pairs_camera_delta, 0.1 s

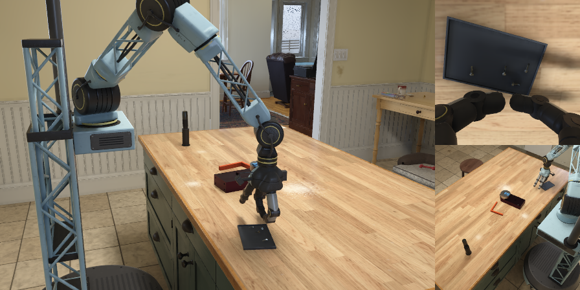R 148 228 1263, 0 96 27, -28 -26 93, 5, tips 0 -15 158, 30 125 157, 0 13 160, -30 124 158. Camera 1362, 0 -96 -26

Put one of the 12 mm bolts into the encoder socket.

position x=-2 y=+23 z=-36 rotation rx=-0.3 ry=+1.2 rz=-0.1 grip=+1 thumb thumb_x=+0 thumb_y=+0 thumb_z=+0 index index_x=+0 index_y=+0 index_z=+0 middle middle_x=+0 middle_y=+0 middle_z=+0 ring ring_x=+0 ring_y=+1 ring_z=-1
